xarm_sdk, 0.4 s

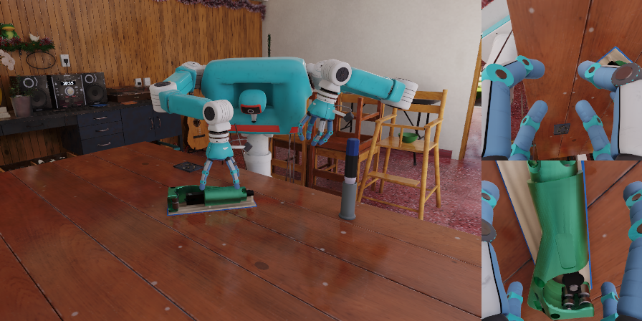R 521 -34 847, 0 -1 -100, 85 -53 0, 126, tips 0 -73 123, 72 0 123, 0 73 123, -73 0 123. L 410 240 960, 0 -29 -96, 96 28 -9, 45, tips 0 29 124, 30 0 123, 0 -30 123, -29 0 123. Base. Camera 1456 237 1216, -93 -20 -30, -21 98 -2
right.set_servo_cartesian([520.5, -34.2, 847.0, 179.7, 0.3, 58.0])
right.set_gripper_position(850)
right.move_thumb(0.0, -73.1, 122.8)
right.move_index(72.4, 0.0, 123.0)
right.move_middle(0.0, 73.2, 123.1)
right.move_ring(-72.9, 0.0, 123.3)
left.set_servo_cartesian([409.6, 239.7, 959.6, -174.8, 15.9, 107.7])
left.set_gripper_position(303)
left.move_thumb(0.0, 28.8, 123.5)
left.move_index(29.7, 0.0, 123.5)
left.move_middle(0.0, -29.6, 123.1)
left.move_ring(-29.3, 0.0, 123.2)
base.move(0.0, 0.0, 0.0)

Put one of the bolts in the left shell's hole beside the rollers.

right.set_servo_cartesian([520.3, -34.0, 868.0, 179.8, 0.5, 58.0])
right.move_thumb(0.0, -73.0, 122.9)
right.move_index(73.1, 0.0, 123.4)
right.move_middle(0.0, 73.2, 122.6)
right.move_ring(-72.8, 0.0, 123.4)
left.set_servo_cartesian([409.6, 239.8, 959.0, -174.8, 15.9, 107.7])
left.set_gripper_position(304)
left.move_thumb(0.0, 28.0, 123.5)
left.move_index(29.2, 0.0, 123.4)
left.move_middle(0.0, -29.2, 123.3)
left.move_ring(-28.8, 0.0, 123.2)
base.move(-0.1, 0.0, 0.0)
